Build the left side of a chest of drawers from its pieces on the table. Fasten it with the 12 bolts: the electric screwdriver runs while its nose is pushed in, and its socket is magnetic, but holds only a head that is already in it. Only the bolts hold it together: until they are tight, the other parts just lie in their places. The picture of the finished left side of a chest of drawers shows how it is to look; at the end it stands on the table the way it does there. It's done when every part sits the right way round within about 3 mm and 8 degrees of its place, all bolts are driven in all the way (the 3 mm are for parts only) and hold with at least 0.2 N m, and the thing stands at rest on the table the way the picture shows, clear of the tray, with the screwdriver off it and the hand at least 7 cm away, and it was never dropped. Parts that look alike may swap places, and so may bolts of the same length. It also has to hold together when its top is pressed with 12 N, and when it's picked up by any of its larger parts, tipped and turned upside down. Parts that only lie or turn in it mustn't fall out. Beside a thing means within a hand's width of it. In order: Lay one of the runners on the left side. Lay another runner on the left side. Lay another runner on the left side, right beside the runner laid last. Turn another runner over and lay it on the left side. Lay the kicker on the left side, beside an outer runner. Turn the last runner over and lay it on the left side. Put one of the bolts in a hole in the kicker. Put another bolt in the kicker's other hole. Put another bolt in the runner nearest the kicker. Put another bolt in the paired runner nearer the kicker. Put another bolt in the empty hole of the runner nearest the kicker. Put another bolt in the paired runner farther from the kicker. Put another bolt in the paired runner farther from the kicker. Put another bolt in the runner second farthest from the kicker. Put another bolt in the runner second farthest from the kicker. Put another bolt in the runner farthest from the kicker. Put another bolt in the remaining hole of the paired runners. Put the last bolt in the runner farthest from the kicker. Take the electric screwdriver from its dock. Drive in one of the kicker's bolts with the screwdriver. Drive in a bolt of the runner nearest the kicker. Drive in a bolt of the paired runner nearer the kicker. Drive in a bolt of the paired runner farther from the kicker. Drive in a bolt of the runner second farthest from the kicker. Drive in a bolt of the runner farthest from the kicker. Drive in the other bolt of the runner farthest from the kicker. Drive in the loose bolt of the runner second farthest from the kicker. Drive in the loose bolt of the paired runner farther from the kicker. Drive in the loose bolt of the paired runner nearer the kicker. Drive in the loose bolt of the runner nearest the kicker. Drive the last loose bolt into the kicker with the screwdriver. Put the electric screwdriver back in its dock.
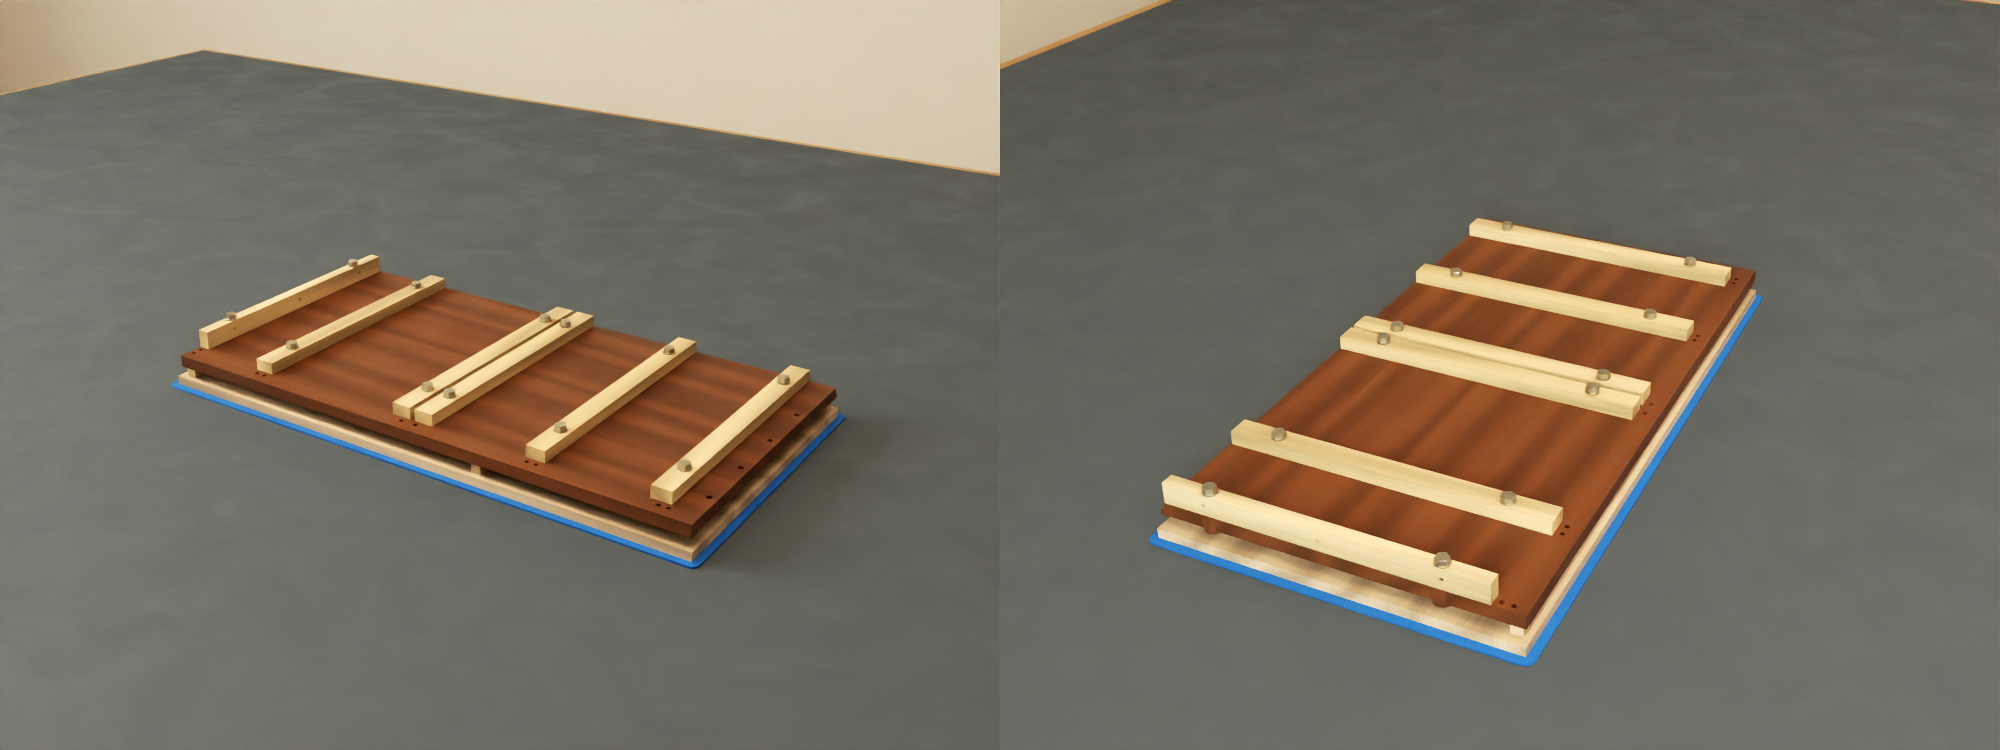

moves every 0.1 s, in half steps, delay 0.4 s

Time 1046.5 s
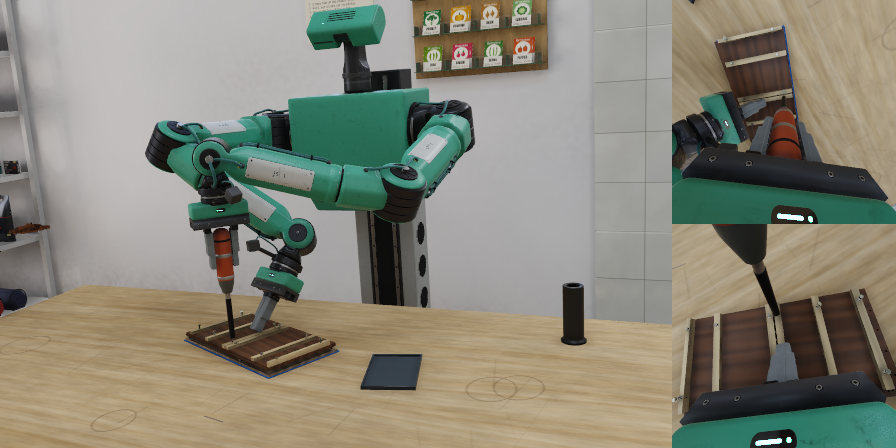C511 R449623608453579460435499576000e405528662 L439585597500600501406500466034e528555607

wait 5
L501502502
L501504502
L501504502
L501504502
hold
L501506502
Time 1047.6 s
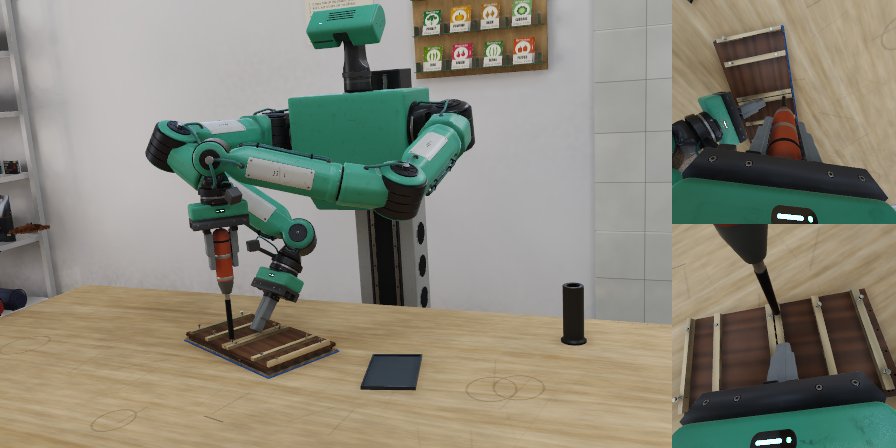C511 R449623608453579460435499576000e405528662 L439585597500600501406500465034e528554607

hold
hold
hold
L503506501
hold
